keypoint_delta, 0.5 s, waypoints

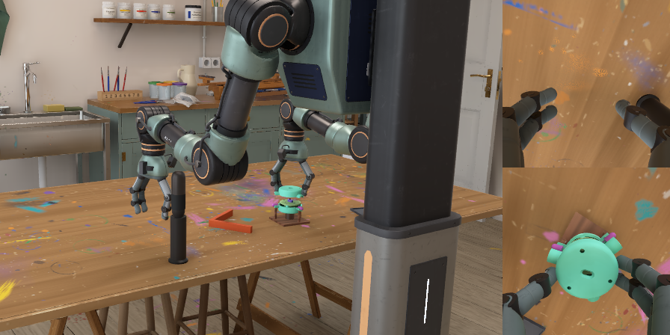R 132 458 1844, -1 100 0, -88 0 48, 64, tips 0 -40 145, 12 41 146, -12 40 146. L -240 460 1586, -1 100 0, 79 1 -61, 69, tips 0 44 145, 12 -42 146, -12 -42 147. Base. Camera 553, 1 21 98, 100 -3 0

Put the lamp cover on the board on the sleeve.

R500507499487499509513499495t500510499i500491499m500494499 L500500500496500503504500497i500499500
